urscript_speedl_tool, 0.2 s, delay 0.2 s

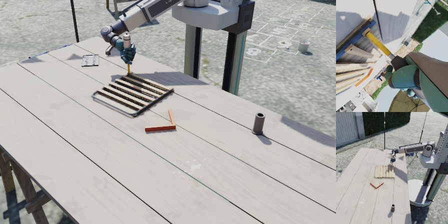R -194 728 1539, 11 13 -98, 96 26 14, 0, tips 36 65 102, 19 31 74, 6 29 74, -8 25 70, -21 27 71. Base. Camera 853, 1 56 83, 100 -1 0

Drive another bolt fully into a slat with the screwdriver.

speedl(in_tool([0.000, 0.000, 0.000, 0.00, 0.00, 0.00]), a=5)
rq_move(255)
set_thumb([0.000, 0.000, 0.000])
set_index([0.000, 0.000, 0.000])
set_middle([0.000, 0.000, 0.000])
set_ring([0.000, 0.000, 0.000])
set_little([0.000, 0.000, 0.000])
set_base([0.000, 0.000, 0.00])
